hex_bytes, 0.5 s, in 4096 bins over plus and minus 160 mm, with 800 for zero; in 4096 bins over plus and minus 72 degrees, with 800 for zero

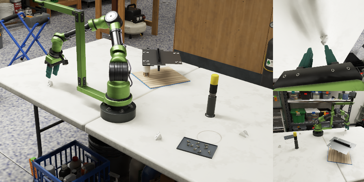R -441 798 1870, -25 96 15, -54 -1 -84, 40. Camera 1618, 1 43 90, 100 -3 0

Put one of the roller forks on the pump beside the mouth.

8047D68186CA74E4C2937
